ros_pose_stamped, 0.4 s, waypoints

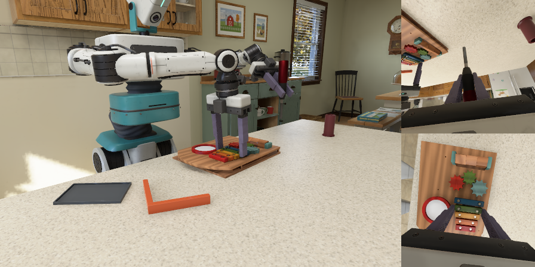R 527 10 47, -1 12 -99, 100 4 0, 82. L 521 310 193, 78 -23 -59, 28 96 0, 29. Base. Camera 1026 -543 283, -73 63 -25, 66 75 -2
right_pose: {position: {x: 0.5266, y: 0.0098, z: 0.0467}, orientation: {x: -0.691, y: -0.720, z: -0.039, w: 0.043}}
right_gripper: {position: 0.0822}
left_pose: {position: {x: 0.5207, y: 0.3096, z: 0.1925}, orientation: {x: 0.123, y: 0.882, z: -0.065, w: 0.451}}
left_gripper: {position: 0.0293}
base: {forward: 0.0000, left: 0.0000, turn_left: 0.000}

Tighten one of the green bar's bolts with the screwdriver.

right_gripper: {position: 0.0972}
left_pose: {position: {x: 0.5204, y: 0.3095, z: 0.1933}, orientation: {x: 0.123, y: 0.882, z: -0.065, w: 0.451}}
left_gripper: {position: 0.0000}
